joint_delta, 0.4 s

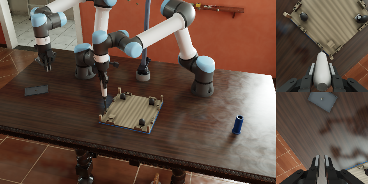R joints -23 -14 113 99 90 -83, 465 -449 276, 0 0 -100, -87 50 0, 11. L joints 41 25 78 103 90 -7, 468 -117 220, 0 1 -100, 75 66 1, 29. Camera 1724 401 1075, -80 -20 -56, -25 97 1

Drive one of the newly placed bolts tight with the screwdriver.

L498499507508495498471
